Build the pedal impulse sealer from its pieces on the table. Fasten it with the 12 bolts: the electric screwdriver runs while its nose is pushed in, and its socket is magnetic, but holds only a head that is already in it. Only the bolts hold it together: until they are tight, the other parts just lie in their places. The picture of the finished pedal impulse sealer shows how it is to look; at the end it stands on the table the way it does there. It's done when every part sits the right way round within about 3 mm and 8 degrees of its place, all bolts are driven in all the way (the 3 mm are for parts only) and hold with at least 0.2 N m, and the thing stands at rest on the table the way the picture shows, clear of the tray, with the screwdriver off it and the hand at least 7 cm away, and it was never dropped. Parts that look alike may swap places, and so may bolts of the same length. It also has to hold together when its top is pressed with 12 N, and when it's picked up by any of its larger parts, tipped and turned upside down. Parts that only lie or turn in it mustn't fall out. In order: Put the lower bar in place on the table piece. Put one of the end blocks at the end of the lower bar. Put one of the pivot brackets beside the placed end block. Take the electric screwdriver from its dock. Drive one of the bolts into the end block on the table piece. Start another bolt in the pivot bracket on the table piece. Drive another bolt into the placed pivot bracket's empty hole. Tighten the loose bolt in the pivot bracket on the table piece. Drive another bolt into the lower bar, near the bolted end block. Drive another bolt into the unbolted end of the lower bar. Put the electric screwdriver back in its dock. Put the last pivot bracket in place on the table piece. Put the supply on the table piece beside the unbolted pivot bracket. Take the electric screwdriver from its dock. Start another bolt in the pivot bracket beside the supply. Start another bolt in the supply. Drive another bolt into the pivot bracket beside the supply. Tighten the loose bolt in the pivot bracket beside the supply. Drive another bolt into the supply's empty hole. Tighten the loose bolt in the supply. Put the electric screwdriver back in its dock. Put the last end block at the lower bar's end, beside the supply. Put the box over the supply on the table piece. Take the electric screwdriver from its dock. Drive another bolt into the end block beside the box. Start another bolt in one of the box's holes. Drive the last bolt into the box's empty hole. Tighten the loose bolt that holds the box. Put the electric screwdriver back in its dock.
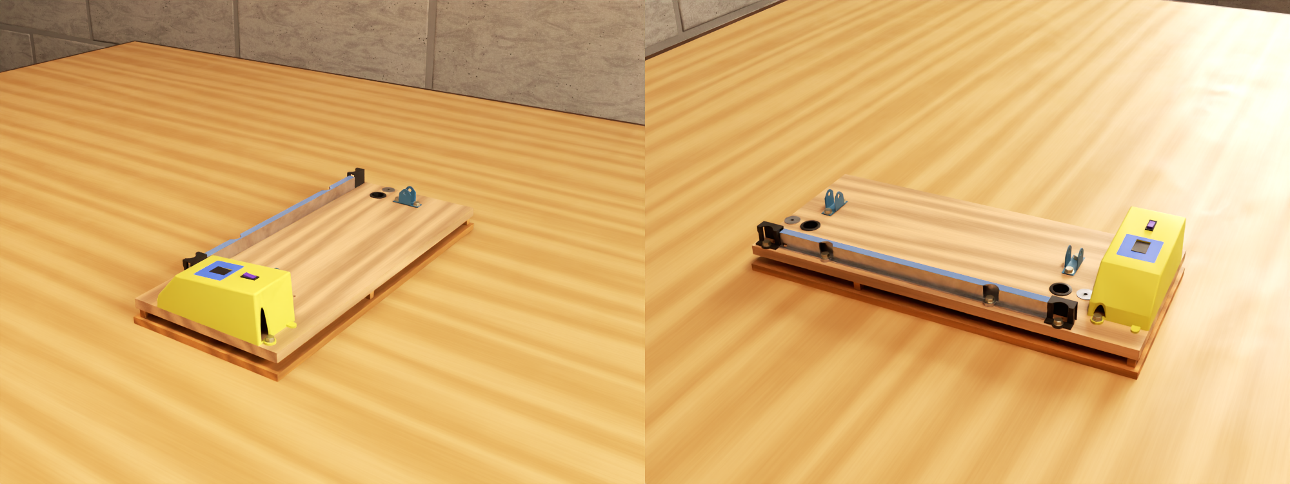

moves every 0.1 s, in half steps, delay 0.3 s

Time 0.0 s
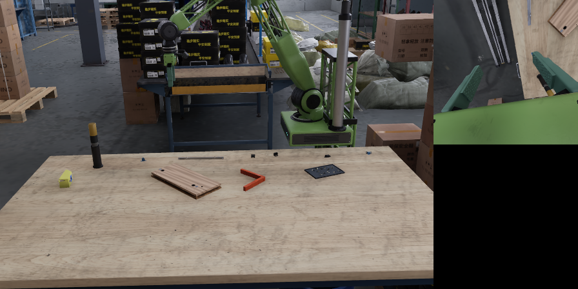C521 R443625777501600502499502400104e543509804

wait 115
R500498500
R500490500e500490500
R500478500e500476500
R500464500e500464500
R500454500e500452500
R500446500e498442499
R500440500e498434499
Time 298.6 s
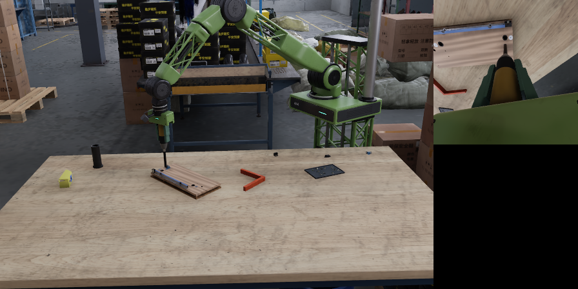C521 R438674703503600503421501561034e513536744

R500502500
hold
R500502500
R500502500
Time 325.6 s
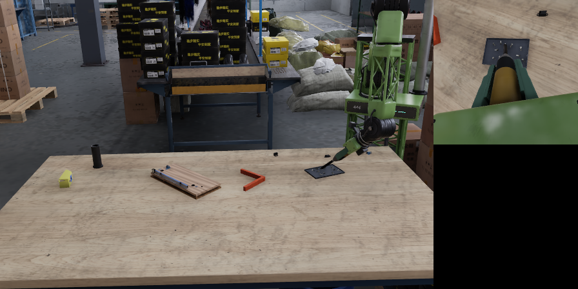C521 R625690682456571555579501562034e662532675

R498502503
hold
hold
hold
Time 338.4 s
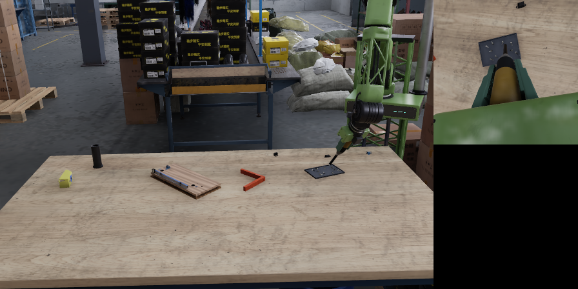C521 R627680680479582553593501536034e656520687

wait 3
R499492494
R496482488498500499500
R490474472495496497500
R479472449493492495500
R471476429488488492500
R468482415483482489500
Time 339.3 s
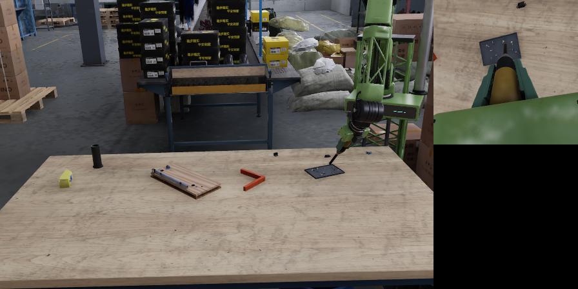C521 R626677677479583551593500537034e656518689

R464482410482478488500
R465482406480478486500
R464480408480478484500
R465480409480478484500
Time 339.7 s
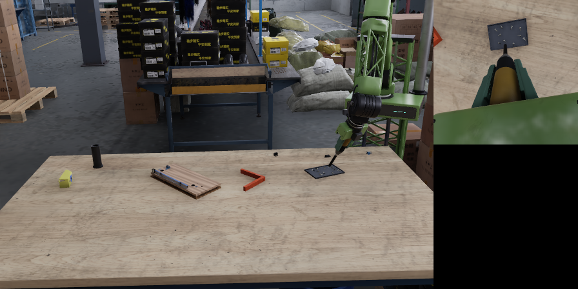C521 R621673662480589541588498547034e655517690

R465484409480478486500
R463484409480478486500
R462484411480478486500
R463484412479478485500
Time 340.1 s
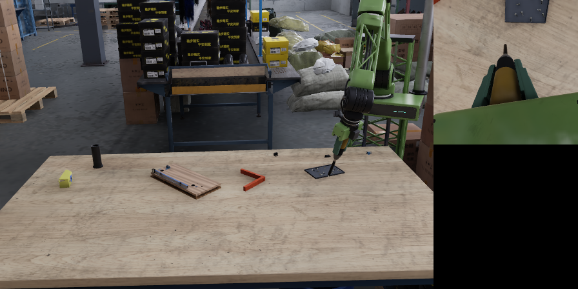C521 R612669639487596523578495563034e651518691

R468482413480480486500
R470482419482482488500
R475486430485484490500
R477488441488488492500
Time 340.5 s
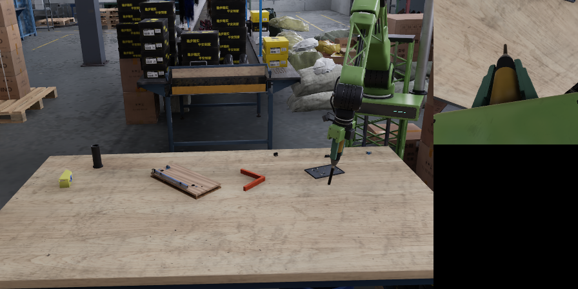C521 R606666622494599510567497574034e645523690

R481488453492492494500
R486492467495496497500
R493494478
hold
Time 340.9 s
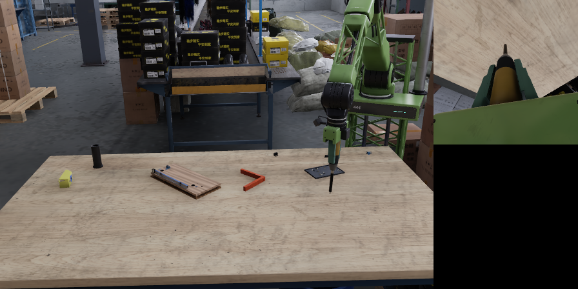C521 R600663606501600500559500581034e641528687

hold
hold
hold
hold
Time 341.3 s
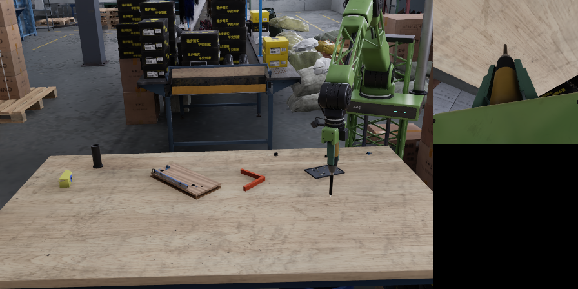C521 R599662603502600498558500581034e640530686

B501498497
B505491487
B510482473
R494500501 B515473459
B520466448
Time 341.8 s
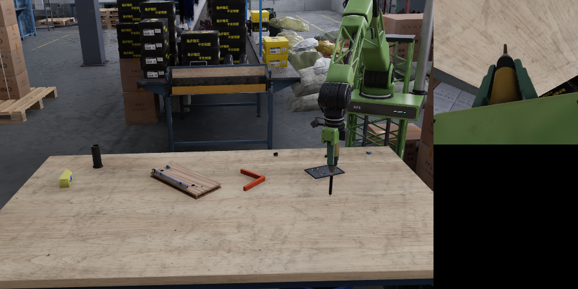C521 R597662604502600499559500581034e637529687

B525460439
B530457432
B534456428
B537458428
